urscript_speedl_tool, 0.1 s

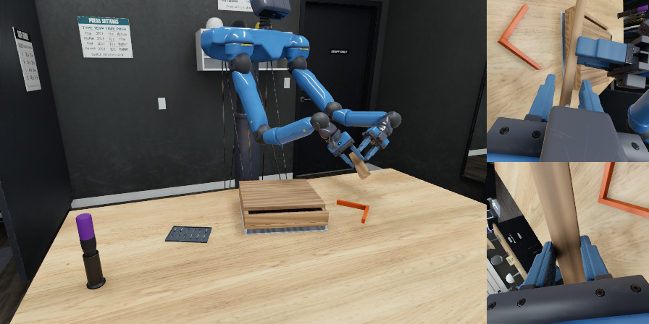R 463 350 1130, 69 71 -15, -69 71 16, 37. L 514 336 1189, -68 58 -45, -69 -71 14, 37. Base. Camera 1317, 0 30 95, 100 1 0

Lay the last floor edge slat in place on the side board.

speedl(in_tool([0.110, 0.092, -0.045, -0.26, 0.20, 0.50]), a=5) # right
rq_move(182) # right
speedl(in_tool([0.052, 0.037, 0.005, 0.04, 0.27, -0.35]), a=5) # left
rq_move(155) # left
set_base([0.000, 0.000, 0.00])
